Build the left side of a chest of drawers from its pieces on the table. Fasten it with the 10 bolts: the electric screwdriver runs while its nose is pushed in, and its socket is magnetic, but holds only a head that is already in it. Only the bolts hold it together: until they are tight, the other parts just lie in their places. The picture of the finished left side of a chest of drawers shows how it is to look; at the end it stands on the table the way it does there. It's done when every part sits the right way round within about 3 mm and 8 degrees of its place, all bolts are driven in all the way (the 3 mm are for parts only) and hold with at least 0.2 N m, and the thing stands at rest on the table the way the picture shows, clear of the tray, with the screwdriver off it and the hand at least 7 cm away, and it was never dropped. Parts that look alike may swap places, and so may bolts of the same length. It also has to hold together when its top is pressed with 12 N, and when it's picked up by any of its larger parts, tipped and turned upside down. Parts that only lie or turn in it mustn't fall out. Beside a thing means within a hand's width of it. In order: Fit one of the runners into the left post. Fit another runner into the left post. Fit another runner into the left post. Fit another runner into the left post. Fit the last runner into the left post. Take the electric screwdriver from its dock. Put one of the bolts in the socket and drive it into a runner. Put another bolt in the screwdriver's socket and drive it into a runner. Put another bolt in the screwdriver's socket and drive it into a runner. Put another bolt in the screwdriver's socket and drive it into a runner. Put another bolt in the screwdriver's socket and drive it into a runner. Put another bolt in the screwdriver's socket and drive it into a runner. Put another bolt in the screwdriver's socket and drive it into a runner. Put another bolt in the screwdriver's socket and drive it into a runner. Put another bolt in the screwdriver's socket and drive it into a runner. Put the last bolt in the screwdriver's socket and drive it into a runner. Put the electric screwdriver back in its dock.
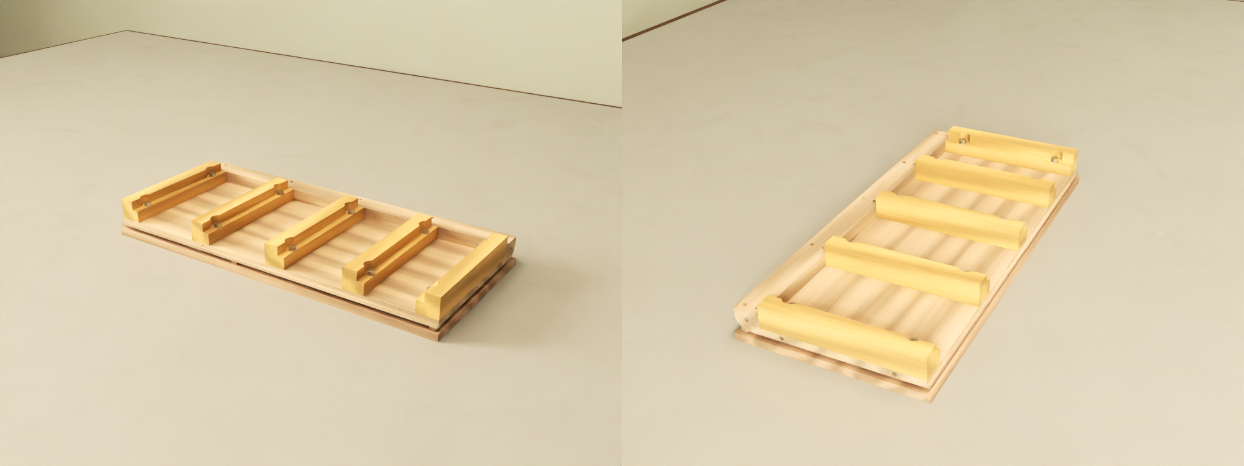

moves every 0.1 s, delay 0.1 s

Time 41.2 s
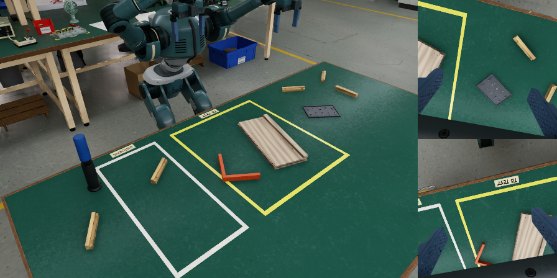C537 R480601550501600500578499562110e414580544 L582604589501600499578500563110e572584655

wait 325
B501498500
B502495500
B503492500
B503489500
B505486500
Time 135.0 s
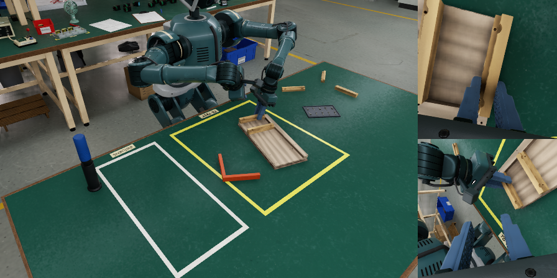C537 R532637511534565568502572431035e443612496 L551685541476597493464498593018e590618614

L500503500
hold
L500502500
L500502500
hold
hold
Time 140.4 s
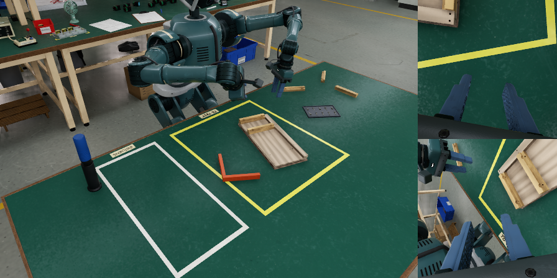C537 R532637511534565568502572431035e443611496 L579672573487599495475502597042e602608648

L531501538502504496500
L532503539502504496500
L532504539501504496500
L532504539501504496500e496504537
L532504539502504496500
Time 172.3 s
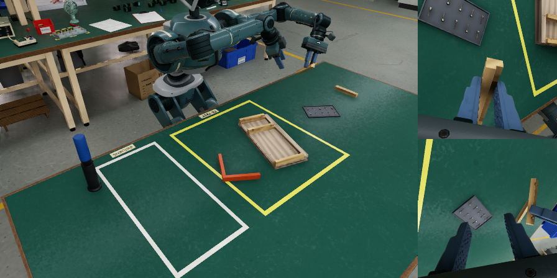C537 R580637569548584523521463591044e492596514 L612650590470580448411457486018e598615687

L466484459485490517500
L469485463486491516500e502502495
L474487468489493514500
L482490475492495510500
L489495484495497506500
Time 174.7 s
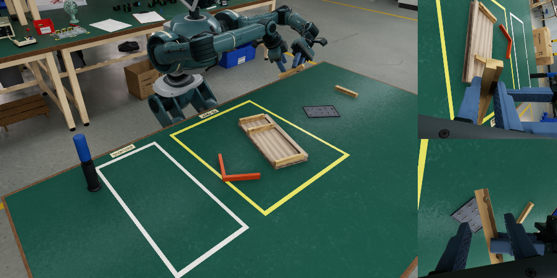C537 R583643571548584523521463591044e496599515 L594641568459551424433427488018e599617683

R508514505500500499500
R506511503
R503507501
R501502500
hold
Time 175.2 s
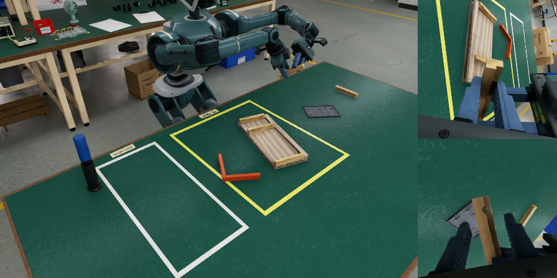C537 R587650573549584523521463591044e499602516 L594641568459550424433427488018e599617683

R500500500500500500460
R500500500500500500460
R500500500500500500460
hold
hold
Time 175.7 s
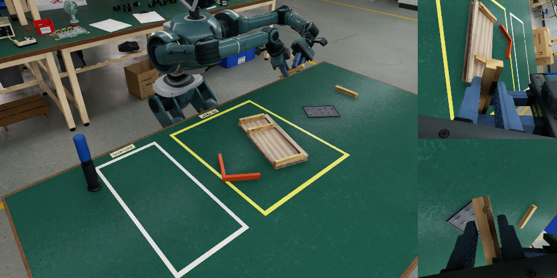C537 R587650573549584523521463591023e499602516 L594641568459550424433427488018e599617683

hold
hold
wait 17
L500500500500499500518
hold
L500500500500500500500
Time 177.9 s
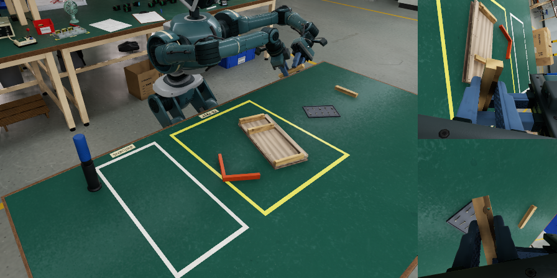C537 R587650573549584523521463591018e499602516 L594641568460550424433427487028e599617683

hold
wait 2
L500499500
L501498501
R500500499501501501500 L502497504
R499500494502504502500 L504495508
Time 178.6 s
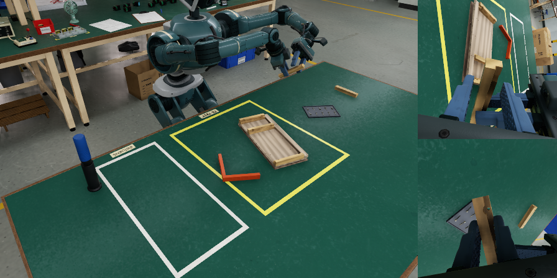C537 R587650573549584523521463591018e499602516 L594640568460550424433427487036e599617683

R498501487504509503500 L505492511
R496503477508516506500 L507491514
R495506467511523508500 L508491515
R494507459513528510500e484501487 L507491514
R493508455514532512500 L506493512
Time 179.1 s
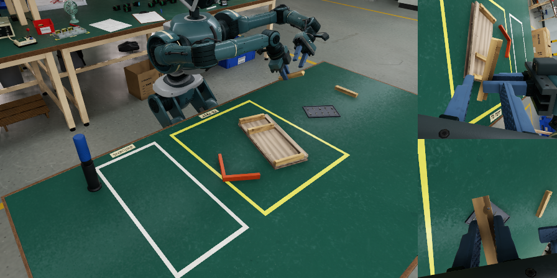C537 R584652560546586521550455574018e493604511 L598636575460550424433427487036e597617689

R493509453514533512500 L505495508
R493511454513533511500 L503497504
R493511454513533511500
R493511454512534510500
R493512454512534510500
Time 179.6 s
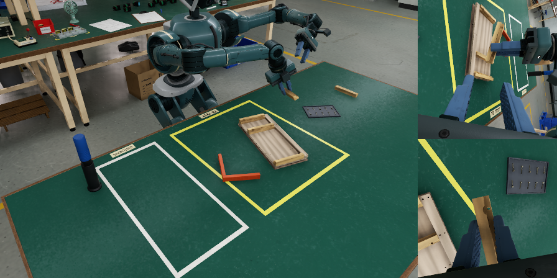C537 R580657535540590518589458515018e485606505 L600634578460550424433427487036e596617691

R494513453511534510500e493502496
R494515454511535510500
R494516454510535509500
R493517454509535509500
R492518454509535509500
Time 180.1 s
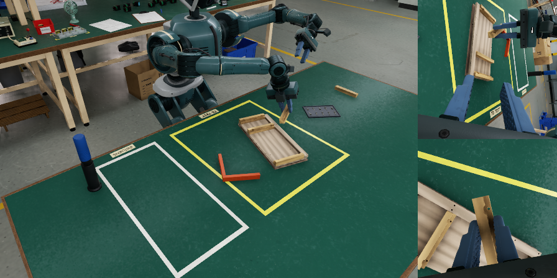C537 R576664512534593513585476453018e483609504 L599634578460550424433427487036e596617691

R492519454508534508500
R494520460507531507500
R495521468506525506500
R496523477504517504500
R498522487501510502500
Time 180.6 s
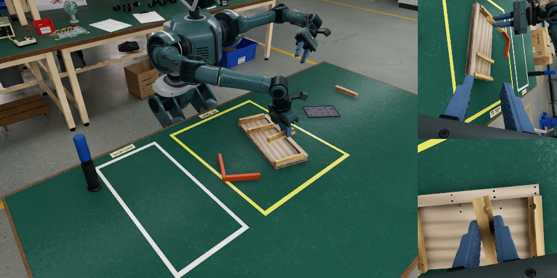C537 R572676489526596510541498409018e487616504 L600634578460550424433427487036e596617691

R500518496500504501500
R501513499
R501507499
R500503500
hold
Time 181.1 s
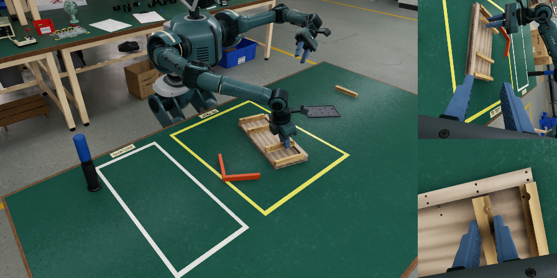C537 R572684486525596509536500407018e488619504 L599634578460550424433427487036e596617691

hold
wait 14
R500501500
R500503501499500501500
R501505501
R501505500
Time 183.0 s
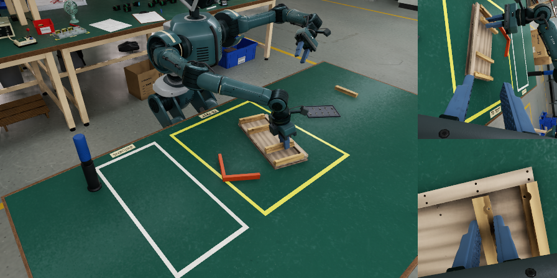C537 R572685487525597508536499407018e488620505 L599634578460550424433427487036e596617691

R500504500500500501500
R501503501
R502503501
R502503501
hold
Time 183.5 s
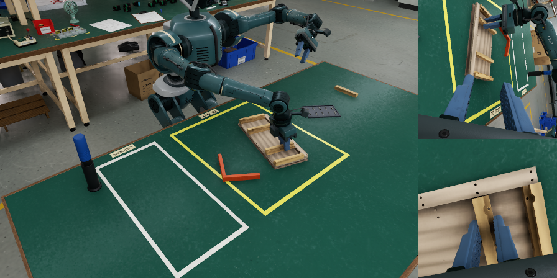C537 R572687487524597508536499407018e489621505 L599634578460550424433427487036e596617691

R501501500
R500502500
R500502501
R500502501
R500502501
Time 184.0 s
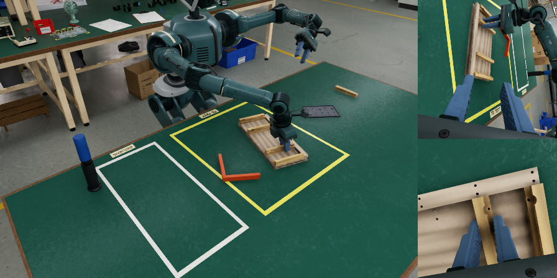C537 R572688487524597508536499407018e490621505 L599634578460550424433427487036e596617691

R500503501
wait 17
R501502501
R501501501500500500515
hold
hold
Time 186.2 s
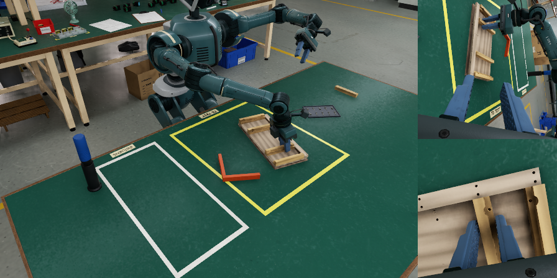C537 R573688487524597508536499407032e490621505 L600634578460550424433427487036e596617691

hold
hold
R500497499
R499493500
R500487500
R500481500
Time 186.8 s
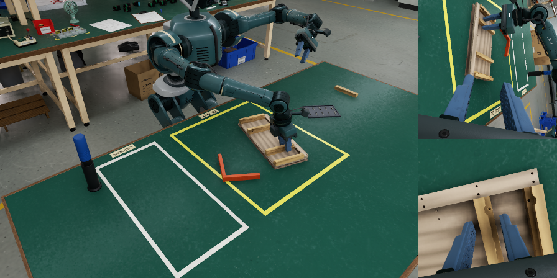C537 R572685487524597508536499407033e489620505 L599634578460550424433427487036e596617691

R500477500
R500479500e500487501
R500485500
R500491500
hold
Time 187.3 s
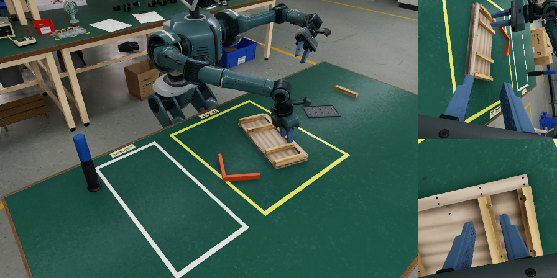C537 R572676487524597508536499407033e489615506 L599634578460550424433427487036e596617691

hold
hold
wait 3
B500504493
B501511480
B502519467
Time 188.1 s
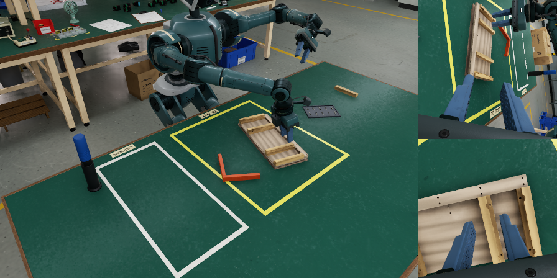C537 R571675487524597508535499406033e487615507 L599634577459551424432427488036e600617689

B502525458
B502526457
L500500501 B501522463
B501514474
B501506489
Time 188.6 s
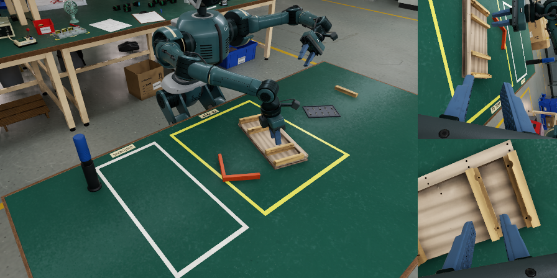C537 R560675483525597504520499402033e479615515 L601634568448550431432427498036e617617679

hold
hold
hold
hold
hold
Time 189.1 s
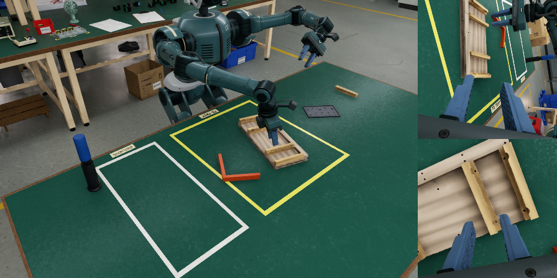C537 R559675483525597504520499402033e480615515 L601634568447550432431427499036e617617679

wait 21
L501501501501500500506
L505503504502500499500
L512506508505499498500
L521511514509498496500
L529515520512497495500
L535517523515497494500
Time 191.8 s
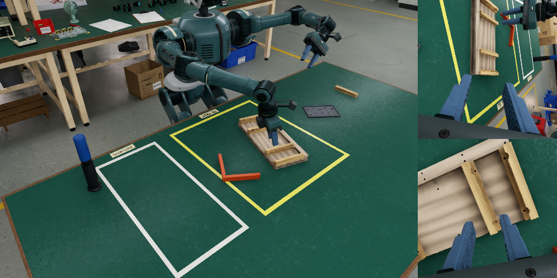C537 R559675483525597504520499402033e480615515 L608637572451560436428431490042e616617680

L538519524516497493500
L538521524517496493500
L539522525517496492500
L541523525516496492500e501494493
L541524524516495492500
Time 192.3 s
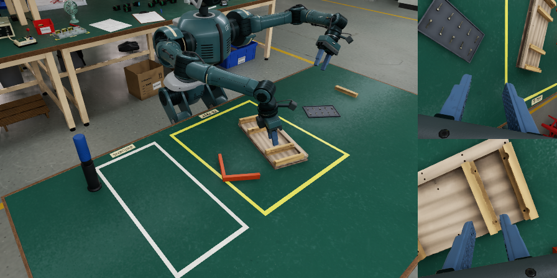C537 R559675483525597504520499402033e480615515 L627647584463580453422446468042e617616679

L541525525516495491500
L540527526516495491500
L541528527516495491500
L542528527515495491500
L541528525515495490500
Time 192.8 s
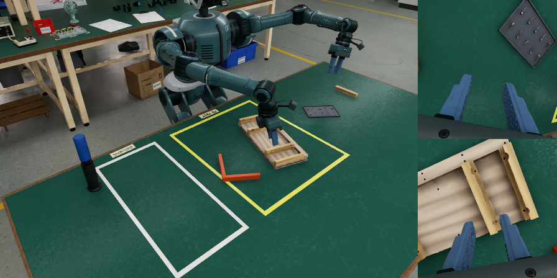C537 R559675483525597504520499402033e480615515 L652663599482596479420474447042e618615673

L538529524514495490500e503500485
L532528520512496492500
L525526515509497493500
L515525509505498496500
L507520503502499498500
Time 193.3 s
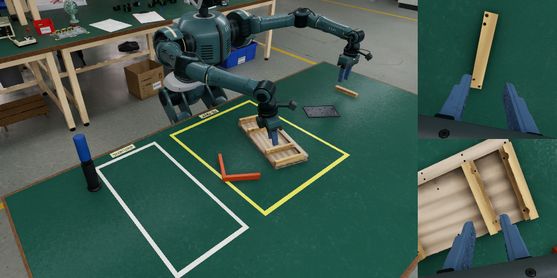C537 R559675483525597504520499402033e480615515 L670679610498600500422498437042e619617666

L503513500
L501506499
hold
L499501500
hold
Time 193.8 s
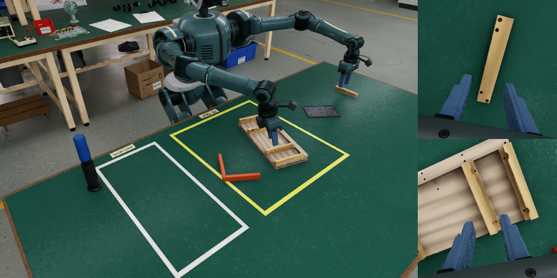C537 R559675483525597504520499402033e480615515 L671683610499600501422500437042e620618665

L500500500
hold
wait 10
L500503500
L499507500
L499512499
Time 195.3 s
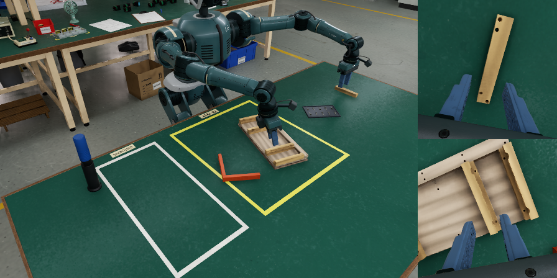C537 R559675483525597504520499402033e480615515 L670685610499600501422500437042e620619665

L500515499
L500513499
L500508499
L500504500
hold
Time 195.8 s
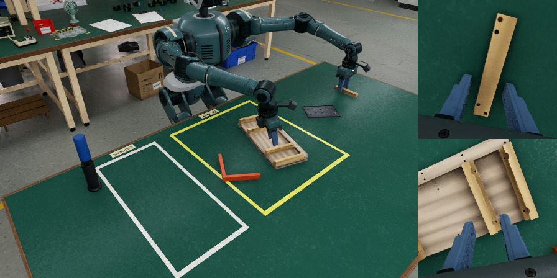C537 R559675483525597504520499402033e480615515 L670690610499600501422500437042e620621664

L500500500
L500500500500500500460
L500500500500500500460
L500500500500500500463
hold
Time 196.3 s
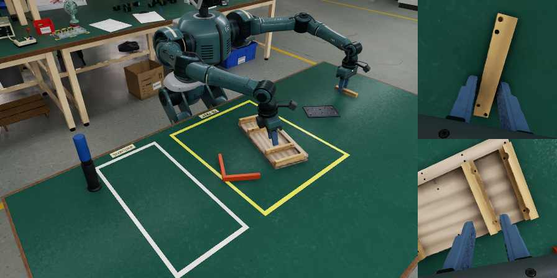C537 R559675483525597504520499402033e480615515 L670691610499600501422500437023e620621664

hold
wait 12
R500499501500500500511 L500499500
R502496505502501499500 L500496500
R504492512504502497500 L500491500
R507486523507504494500 L499484500
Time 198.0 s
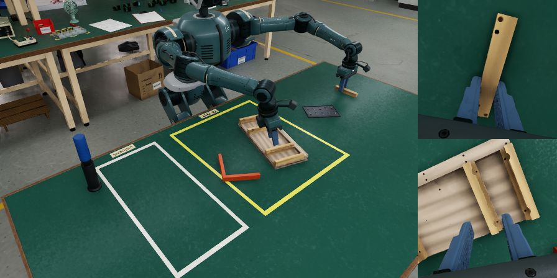C537 R560674484526596506519501402044e478614515 L670689610499600501422500437018e620620664

R510480532511506491500 L497477498499500501500
R513474539514507489500 L490474495497502504500
R514472543516507489500 L482474490493503508500
R515473544517507489500e485497496 L470476484488505513500
R516474544518507489500 L461478478484507518500
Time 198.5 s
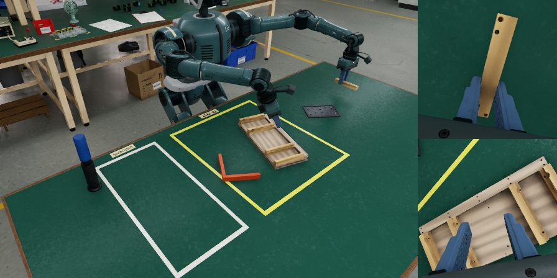C537 R567662504545586523509521403044e469612512 L664677606490599493421488440018e619617668

R516476545519507489500 L455480474481509520500
R516477545519506490500 L453482473479509521500
R516477544519505491500 L452481473478508521500
R515478544519505491500 L452480474477508521500
R515480543519504491500 L452481474477507519500
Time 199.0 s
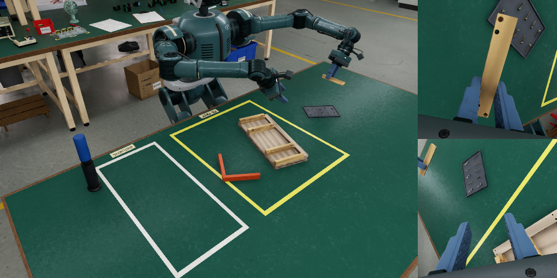C537 R575649527562566541504550413044e466614511 L642666594455583466425445463018e619619672

R515480542519503491500e503510500 L451482474476506519500
R514484538518503493500 L452483474475505519500e498511508
R511487532515502494500 L453484474475504519500
R507490522510501495500 L455485474475503518500
R504495513506501498500 L457486474474502518500
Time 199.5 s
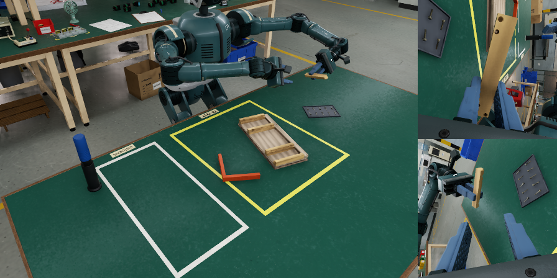C537 R583639548573540555509575434044e468619511 L616656581427541445449414504018e618626677

R502497506503500499500 L458485475474501518500
L458485476475500517500e501520488
L461487478477500515500
L467490483481499513500
L479494489487499509500
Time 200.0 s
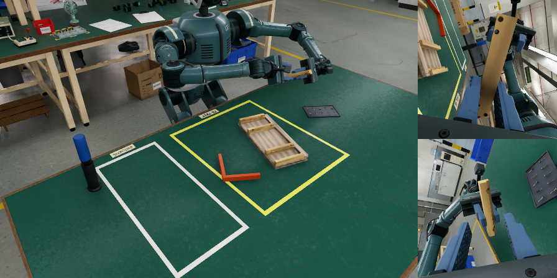C537 R584638552575535557510578438044e468621511 L592648568421487440479414547018e618637672

L489497494492499506500
R500500500 L495498497
hold
hold
hold
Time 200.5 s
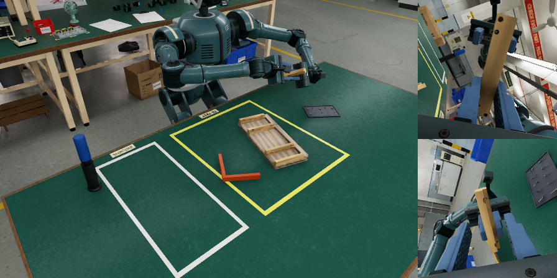C537 R584637552575535557510578438044e468621511 L586647565424471442486419558018e617642668

hold
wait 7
R501500501
R505502504501500499500
R510505508502500498500
R514506512502499498500
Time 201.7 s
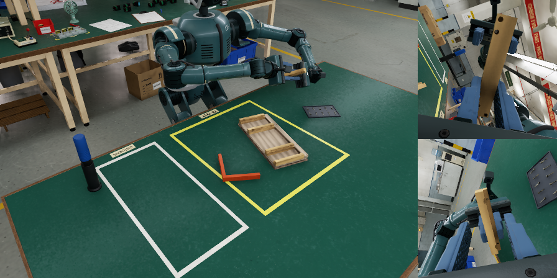C537 R586638554575533557511579439044e471623511 L586647565424471442486419558018e617642669

R516506513502499498500
R515506512
R513506510
R510504508
R507503506
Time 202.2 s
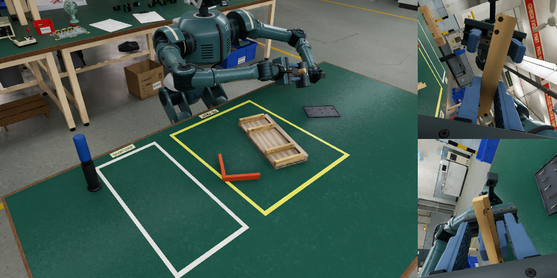C537 R594641560575531559513580441044e479626514 L586647565424471442486419558018e617642669

hold
hold
R500500500500500500460
R500500500500500500460
R500500500500500500460
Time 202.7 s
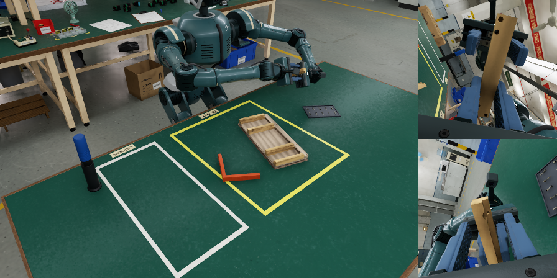C537 R595642560575531559513580441039e480626514 L586647565424471442486419558018e617642669

R500500500500500500466
hold
R500500500
hold
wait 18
L500500500500500500518
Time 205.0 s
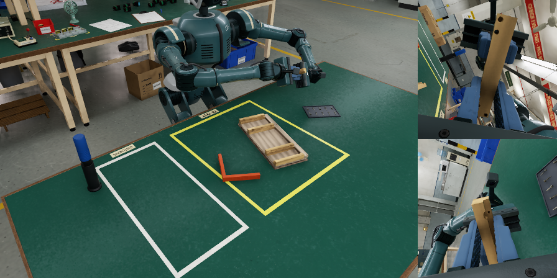C537 R595642560575531559513580441018e480626514 L586647565424471442486419557018e617642669

hold
hold
hold
hold
L502501501
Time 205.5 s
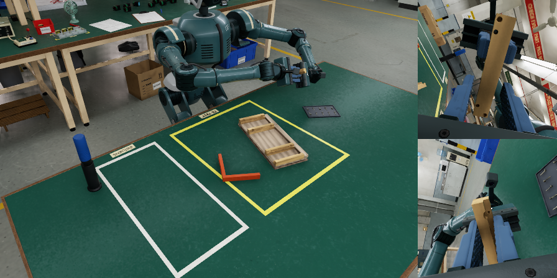C537 R595642560575531559513580441018e480626514 L586647565424471442486419558036e617642669

R499500499499500500500 L505502504
R496503495496499502500 L508503507
R493506487491498504500 L511505508
R489511476484497507500 L514506510
R485516467478494511500 L514506511
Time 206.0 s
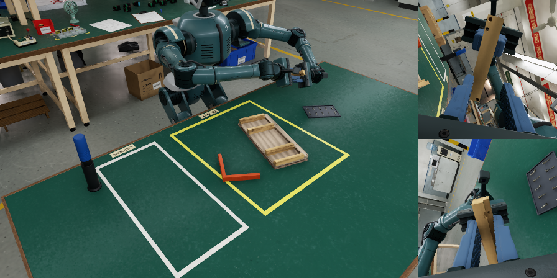C537 R593644556572540556511574433018e479623514 L590648568424471442486419557036e617642670

R482520461474492513500 L513505510
R479523457472490515500 L511505508
R476525454472489516500 L507503506
R475525453473488517500 L504501503e501497499
R475527453474487518500
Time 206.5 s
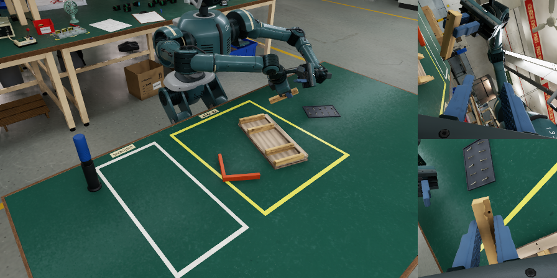C537 R579658530543584534512531406018e481608516 L596651573424471442486419557036e617641672

R476529454476486518500 L500500500
R477531455477485519500
R480532459480485519500
R483530468484488516500
R487528477488491512500
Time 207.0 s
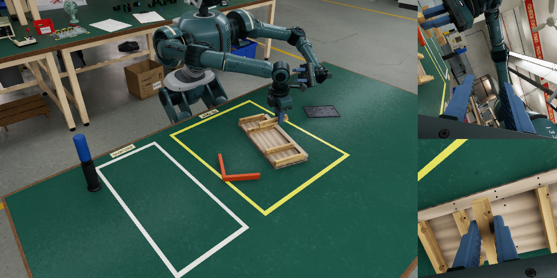C537 R567673509509599506531503405018e489608521 L596651573424471442486419557036e617641672

R494525486494495507500
R498521494497498503500
R500515498
R500509500
hold
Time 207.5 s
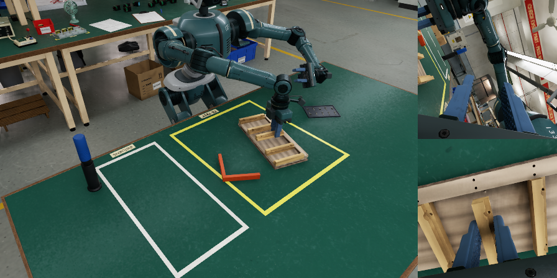C537 R565684503499600497537498407018e494613522 L596651573424471442486419557036e617641672

hold
R500500501
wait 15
R502502500
R502504500501500499500
R501506501
